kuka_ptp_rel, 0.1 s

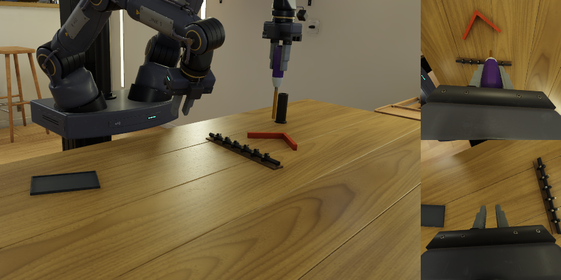R joints -13 58 -14 52 5 102 25, 526 -124 159, -50 16 -85, 31 95 0, 20. L joints -26 46 -37 53 6 86 -103, 593 194 260, 0 -1 -100, 98 -18 0, 31. Torso joints 454. Base. Camera 1265 -798 397, -65 70 -30, 72 69 5

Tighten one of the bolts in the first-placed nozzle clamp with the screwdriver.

R: PTP_REL {A1 0.64, A2 1.25, A3 0.16, A4 -1.49, A5 2.32, A6 0.02, A7 3.39}
L: PTP_REL {A1 -0.10, A2 3.36, A3 -0.32, A4 -4.44, A5 1.65, A6 1.76, A7 1.70}
L: GRIP(0.0)
